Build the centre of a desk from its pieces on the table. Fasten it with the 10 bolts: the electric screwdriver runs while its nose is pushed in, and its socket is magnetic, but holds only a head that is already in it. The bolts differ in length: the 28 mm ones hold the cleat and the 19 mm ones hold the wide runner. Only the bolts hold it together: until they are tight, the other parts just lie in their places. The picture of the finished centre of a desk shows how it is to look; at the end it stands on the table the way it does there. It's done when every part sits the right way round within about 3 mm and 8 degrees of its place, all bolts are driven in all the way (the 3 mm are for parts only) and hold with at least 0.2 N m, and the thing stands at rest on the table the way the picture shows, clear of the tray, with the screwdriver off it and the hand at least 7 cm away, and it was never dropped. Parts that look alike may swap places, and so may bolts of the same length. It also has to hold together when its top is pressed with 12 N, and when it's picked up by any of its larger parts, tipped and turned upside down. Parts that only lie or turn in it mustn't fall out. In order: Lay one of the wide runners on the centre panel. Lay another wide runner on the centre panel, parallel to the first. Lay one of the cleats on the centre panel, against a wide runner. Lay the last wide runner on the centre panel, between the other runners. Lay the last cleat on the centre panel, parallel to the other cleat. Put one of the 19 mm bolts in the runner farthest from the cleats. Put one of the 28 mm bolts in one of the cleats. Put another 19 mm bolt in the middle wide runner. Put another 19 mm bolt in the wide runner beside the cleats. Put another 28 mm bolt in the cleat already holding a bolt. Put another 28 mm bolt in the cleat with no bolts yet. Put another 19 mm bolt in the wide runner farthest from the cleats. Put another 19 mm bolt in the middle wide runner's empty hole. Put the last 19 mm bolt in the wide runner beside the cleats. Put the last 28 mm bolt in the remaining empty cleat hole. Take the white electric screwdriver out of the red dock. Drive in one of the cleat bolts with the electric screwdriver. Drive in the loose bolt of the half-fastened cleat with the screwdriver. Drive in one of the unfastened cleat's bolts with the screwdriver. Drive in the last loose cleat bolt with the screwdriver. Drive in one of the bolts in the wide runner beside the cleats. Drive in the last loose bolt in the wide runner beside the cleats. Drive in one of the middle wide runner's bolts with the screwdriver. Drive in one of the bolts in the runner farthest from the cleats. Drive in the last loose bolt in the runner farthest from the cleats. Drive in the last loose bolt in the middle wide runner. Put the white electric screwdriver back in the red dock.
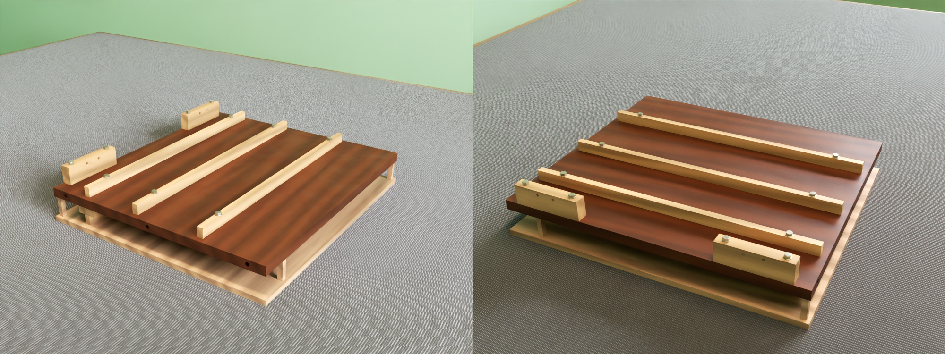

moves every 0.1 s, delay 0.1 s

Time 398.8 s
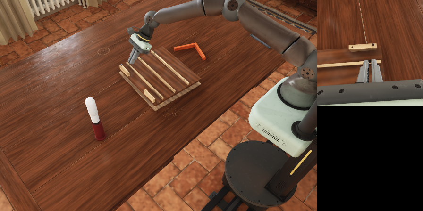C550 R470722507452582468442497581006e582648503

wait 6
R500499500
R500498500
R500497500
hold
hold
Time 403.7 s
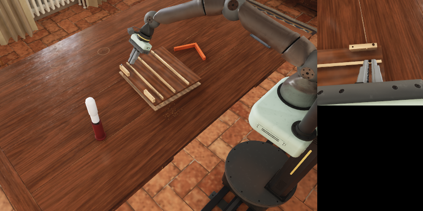C550 R471723507452582468442497581006e582647503

R500502499
R500501500
R500502501
R501502501
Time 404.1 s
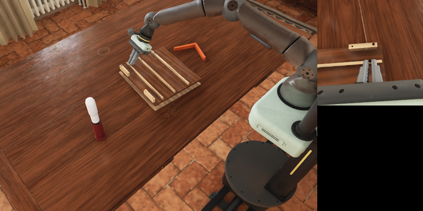C550 R470724507452582468442497581006e582648503

R501503500
R500504500
R500504500
R500503500
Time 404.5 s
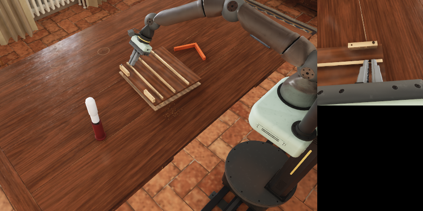C550 R471725507452582468442497581006e582649503

hold
R499501500
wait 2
R500500500
hold
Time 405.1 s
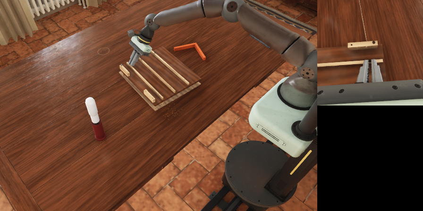C550 R471726507452582468441497581006e582649503

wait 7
R500500501
R500500502
R500499502
R500500502
